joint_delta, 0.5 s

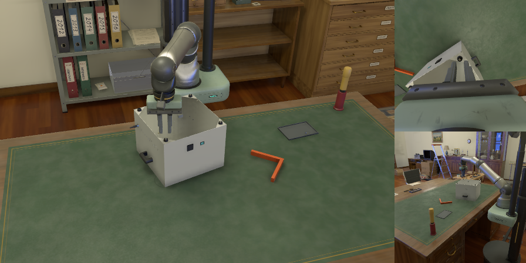R joints 9 52 -32 42 25 90 163, 673 -239 240, 0 1 -100, -24 -97 -1, 18. Torso joints 431. Base. Camera 1849 -495 1065, -78 25 -57, 29 96 2

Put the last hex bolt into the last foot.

R492489504514493497470505
